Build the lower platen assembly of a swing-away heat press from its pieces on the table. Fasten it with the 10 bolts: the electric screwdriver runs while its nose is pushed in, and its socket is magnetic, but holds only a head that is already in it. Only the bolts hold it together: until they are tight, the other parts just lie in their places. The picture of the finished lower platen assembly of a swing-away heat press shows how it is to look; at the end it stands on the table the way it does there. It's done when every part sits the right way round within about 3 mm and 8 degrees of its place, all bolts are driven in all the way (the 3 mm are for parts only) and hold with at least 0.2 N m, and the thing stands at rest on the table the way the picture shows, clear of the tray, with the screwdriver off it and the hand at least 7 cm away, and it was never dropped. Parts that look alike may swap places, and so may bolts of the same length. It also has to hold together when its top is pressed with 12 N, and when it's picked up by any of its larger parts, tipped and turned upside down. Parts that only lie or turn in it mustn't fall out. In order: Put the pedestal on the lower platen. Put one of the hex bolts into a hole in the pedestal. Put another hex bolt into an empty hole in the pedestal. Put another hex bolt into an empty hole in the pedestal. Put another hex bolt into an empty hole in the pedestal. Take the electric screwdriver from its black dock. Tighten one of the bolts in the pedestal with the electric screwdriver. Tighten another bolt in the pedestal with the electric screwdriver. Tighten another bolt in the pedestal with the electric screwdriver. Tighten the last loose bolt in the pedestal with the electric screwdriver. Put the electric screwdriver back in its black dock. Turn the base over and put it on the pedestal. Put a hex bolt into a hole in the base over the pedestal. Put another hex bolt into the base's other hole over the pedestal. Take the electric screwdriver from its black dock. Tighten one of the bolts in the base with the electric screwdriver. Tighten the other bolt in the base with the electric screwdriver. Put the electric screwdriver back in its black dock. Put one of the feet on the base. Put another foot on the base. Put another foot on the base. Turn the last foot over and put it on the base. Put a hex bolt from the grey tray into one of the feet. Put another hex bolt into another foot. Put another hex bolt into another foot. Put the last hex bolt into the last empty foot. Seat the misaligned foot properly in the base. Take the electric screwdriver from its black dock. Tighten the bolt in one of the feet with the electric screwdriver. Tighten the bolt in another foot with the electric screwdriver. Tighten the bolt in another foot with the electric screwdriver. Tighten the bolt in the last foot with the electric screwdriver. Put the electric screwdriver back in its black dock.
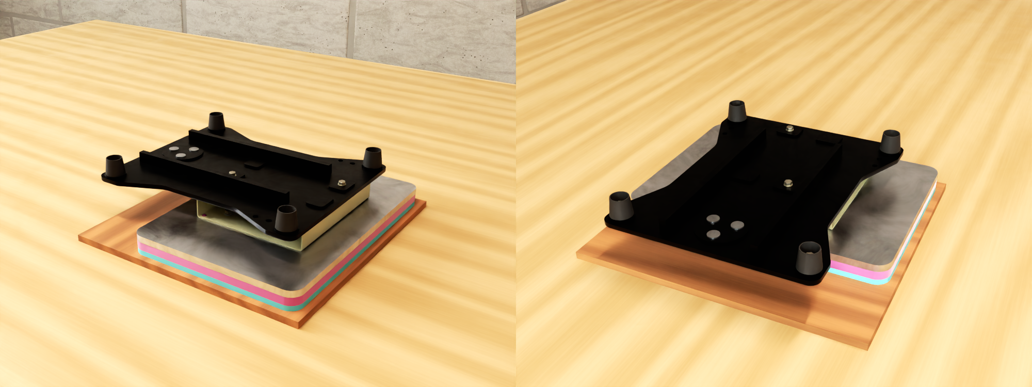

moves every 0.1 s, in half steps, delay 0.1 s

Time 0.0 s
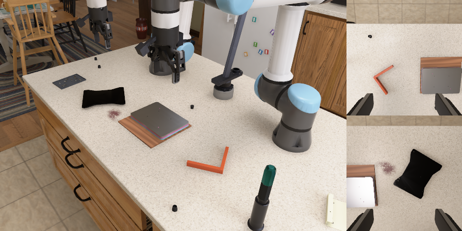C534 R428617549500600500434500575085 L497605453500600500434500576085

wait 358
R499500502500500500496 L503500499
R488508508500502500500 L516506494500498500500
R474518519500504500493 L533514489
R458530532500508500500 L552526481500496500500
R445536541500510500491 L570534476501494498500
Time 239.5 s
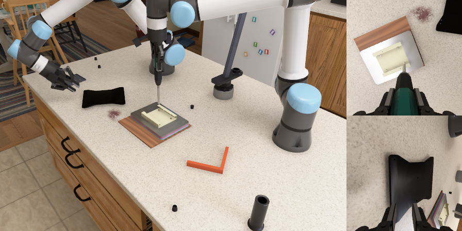C534 R387672555570570514569429514024 L487630528500600501467500594028

L499506502
L499508502
L500508500
L500508500
L500508500
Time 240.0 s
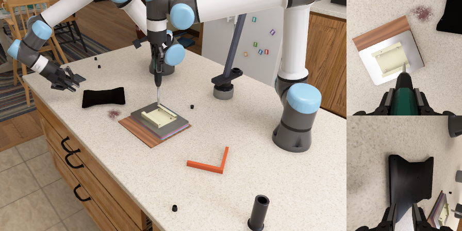C534 R387672555570570514569429514024 L487632528500600501467500594028

L500510500
L500510500
L500508500
L500506500
L500508500
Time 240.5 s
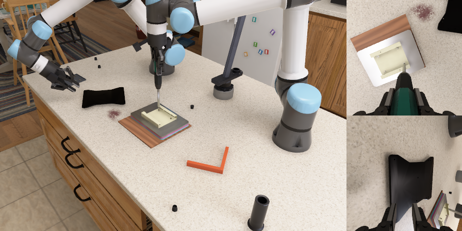C534 R387672555570570514569429514024 L487635528500600501467500594028

L500508500
L500508500
L500508500
L500508500
L500506500
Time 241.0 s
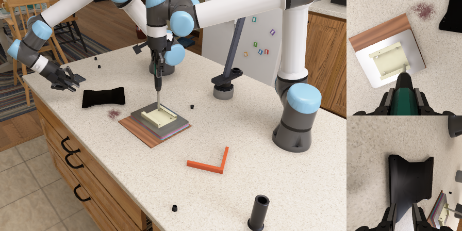C534 R387672555570570514569429514024 L487638528500600501467500594028

L500506500
L500506500
L500508500
L500508500
L500508500
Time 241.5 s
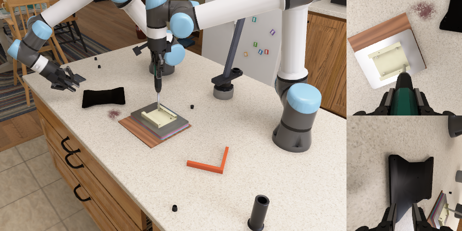C534 R387672555570570514569429514024 L487639528500600500467500594028

L500508500
L500508500
hold
L502508501
hold
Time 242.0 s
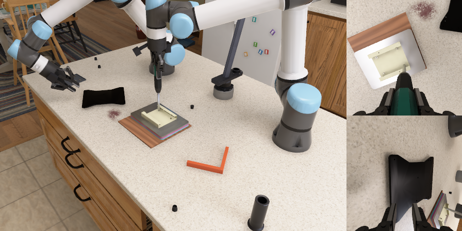C534 R387672555570570514569429514024 L486640528500600500467500594028

hold
L500508500
hold
hold
hold
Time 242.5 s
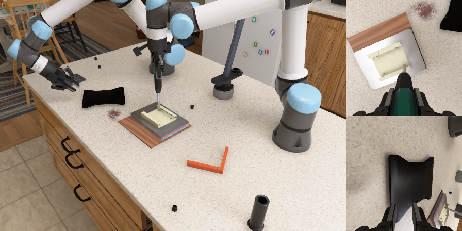C534 R387672555570570514569429514024 L487640528500600500467500594028

hold
L500508500
hold
hold
hold
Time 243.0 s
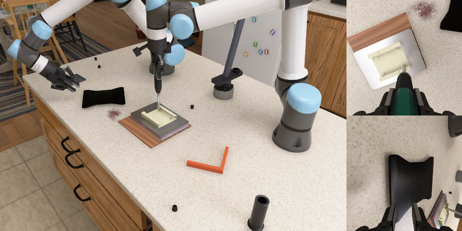C534 R387672555570570514569429514024 L487640528500600500467500594028

L500508500
hold
hold
L500508500
hold
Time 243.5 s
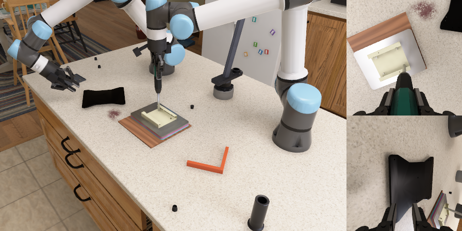C534 R387672555570570514569429514024 L487640528500600500467500594028

hold
hold
L500508500
hold
hold
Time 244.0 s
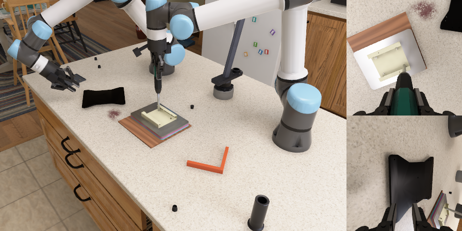C534 R387672555570570514569429514024 L487641528500600500467500594028

L500508500
hold
hold
L500508500
hold
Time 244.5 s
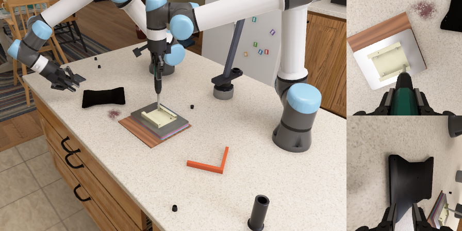C534 R387672555570570514569429514024 L487641528500600500467500594028

hold
L500508500
hold
hold
L500508500
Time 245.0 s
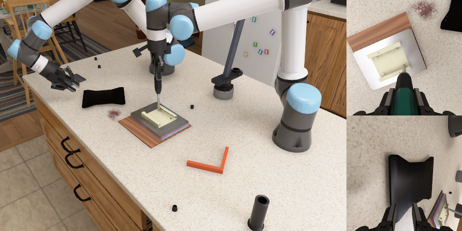C534 R387672555570570514569429514024 L487641528500600501466500594028

hold
hold
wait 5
L500506500
L502494501
L502480501
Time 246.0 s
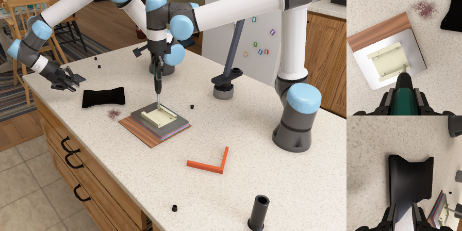C534 R387672555570570514569429514024 L487641528500600501467500594028

L502462501
L495446496
L478452480
L463470464
L457488459
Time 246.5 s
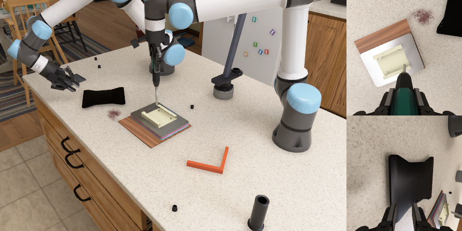C534 R387672555570570514569429514024 L484631525500600500467500594028

L460496463
L469502471
L478500480
L489500491
hold
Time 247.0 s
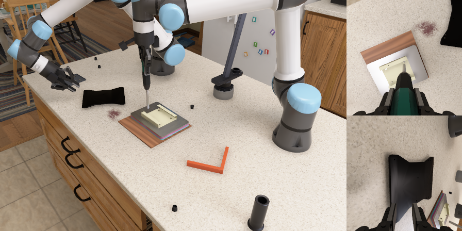C534 R387672555570570514569429514024 L475630517500600501467500594028

L500498500
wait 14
L498502499
L499506497
L501508498
L500508500
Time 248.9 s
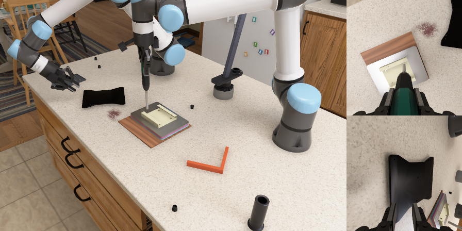C534 R387672555570570514569429514024 L475631517500600500467500594028

L498508499
L498510499
L500508500
L500508500
L500508500
